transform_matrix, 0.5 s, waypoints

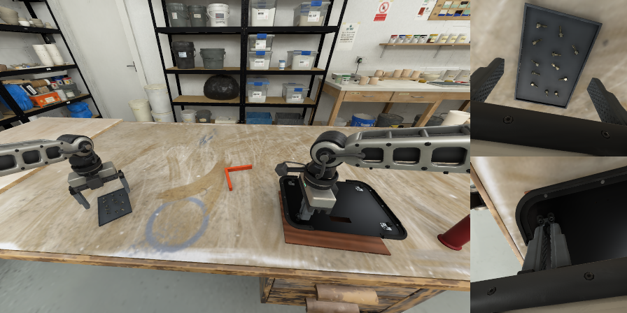R 445 -98 103, 0 0 -100, 99 12 0, 8. L 397 552 45, 0 0 -100, 77 -64 0, 110. Base. Head 14 34. Camera 126 22 482, 80 20 -56, 24 -97 0
right matrix: -0.120 0.993 0.004 0.445 0.993 0.120 -0.004 -0.098 -0.005 0.004 -1.000 0.103; gripper: 0.008
left matrix: 0.636 0.772 0.001 0.397 0.772 -0.636 0.003 0.552 0.003 -0.001 -1.000 0.045; gripper: 0.110
base: 0.000 0.000 0.000
head: 0.245 0.595

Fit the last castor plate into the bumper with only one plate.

right matrix: -0.129 0.992 -0.005 0.445 0.992 0.129 0.003 -0.095 0.003 -0.004 -1.000 0.097; gripper: 0.005
head: 0.239 0.595
